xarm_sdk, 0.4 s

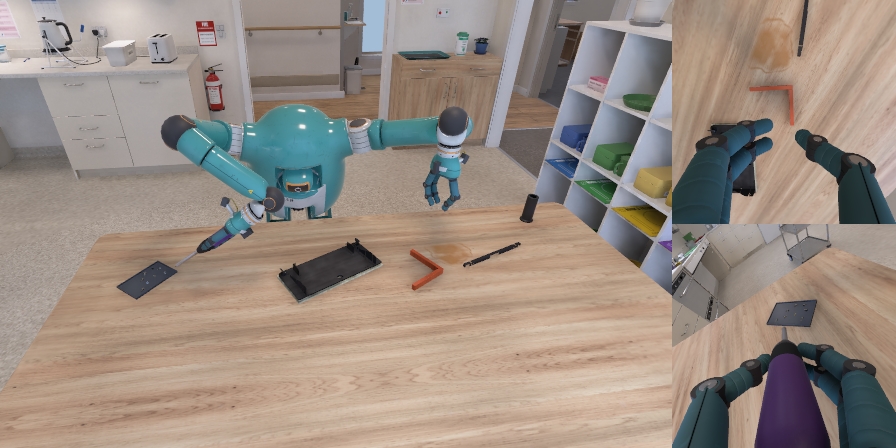R 470 -279 904, -3 -81 -59, -89 29 -36, 24, tips 0 -20 144, 12 22 146, -12 20 145. L 522 379 1022, 0 0 -100, 91 41 0, 24, tips 0 21 145, 12 -20 147, -12 -20 147. Base. Camera 1442 -44 1586, -83 12 -55, 14 99 0
right.set_servo_cartesian([470.4, -278.9, 903.8, -148.5, -46.6, -131.9])
right.set_gripper_position(161)
right.move_thumb(0.0, -19.9, 143.8)
right.move_index(11.5, 22.0, 145.8)
right.move_middle(-11.5, 20.2, 145.3)
left.set_servo_cartesian([521.7, 378.9, 1021.7, -180.0, -0.2, 113.9])
left.set_gripper_position(160)
left.move_thumb(0.0, 20.9, 145.3)
left.move_index(11.5, -20.0, 146.5)
left.move_middle(-11.5, -19.8, 146.7)
base.move(0.0, 0.0, 0.0)

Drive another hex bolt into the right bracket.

right.set_servo_cartesian([439.9, -195.6, 926.0, -157.1, -38.9, -110.5])
right.set_gripper_position(62)
right.move_thumb(0.0, 6.1, 131.6)
right.move_index(11.5, -1.1, 136.8)
right.move_middle(-11.5, -0.9, 136.7)
left.set_servo_cartesian([521.6, 378.9, 1022.5, -180.1, -0.1, 113.9])
left.set_gripper_position(162)
left.move_thumb(0.0, 21.6, 145.4)
left.move_index(11.5, -20.1, 146.5)
left.move_middle(-11.5, -20.6, 146.8)
base.move(0.0, -0.1, 0.0)
